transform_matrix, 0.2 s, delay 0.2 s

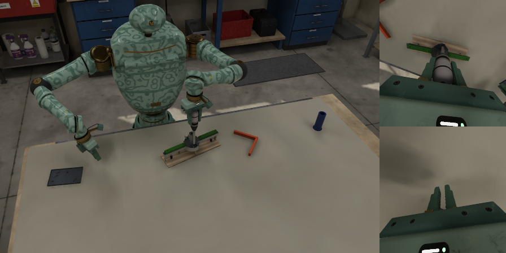R 467 -338 70, 7 26 -96, 86 46 19, 12. L 514 118 230, 1 0 -100, 25 -97 1, 36. Base. Camera 1556 -194 1159, -72 20 -66, 27 96 0
right matrix: -0.497 0.865 0.074 0.467 0.847 0.465 0.258 -0.338 0.188 0.191 -0.963 0.070; gripper: 0.012
left matrix: 0.967 0.255 0.012 0.514 0.255 -0.967 -0.002 0.118 0.011 0.005 -1.000 0.230; gripper: 0.036
base: 0.000 0.000 0.000

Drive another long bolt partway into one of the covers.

right matrix: -0.693 0.721 0.026 0.476 0.720 0.690 0.078 -0.448 0.039 0.073 -0.997 0.055
left matrix: 0.967 0.255 0.012 0.513 0.255 -0.967 -0.002 0.117 0.011 0.006 -1.000 0.225; gripper: 0.026
